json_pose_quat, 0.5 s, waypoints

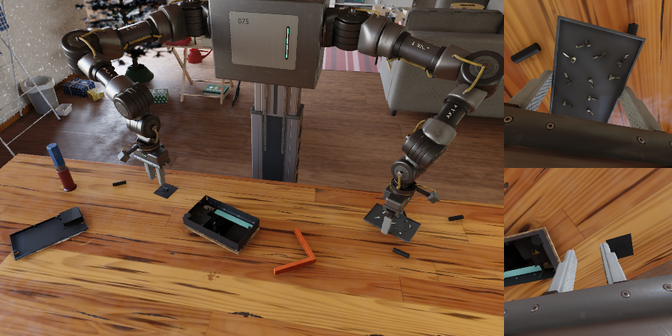R 459 -268 152, -1 0 -100, -29 -96 0, 34. L 359 482 67, 0 1 -100, 91 -42 0, 96. Base. Camera 1221 291 892, -75 -23 -62, -28 96 -2
{"right": {"position": [0.459, -0.268, 0.152], "rotation": [0.001, -0.990, 0.144, 0.003], "gripper": 0.034}, "left": {"position": [0.359, 0.482, 0.067], "rotation": [0.004, -0.842, -0.540, -0.003], "gripper": 0.096}, "base": [0.000, 0.000, 0.000]}

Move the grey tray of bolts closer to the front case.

{"right": {"position": [0.459, -0.269, 0.153]}, "left": {"position": [0.330, 0.286, 0.067], "rotation": [0.003, -0.951, -0.310, 0.001], "gripper": 0.086}, "base": [0.000, 0.000, -0.001]}
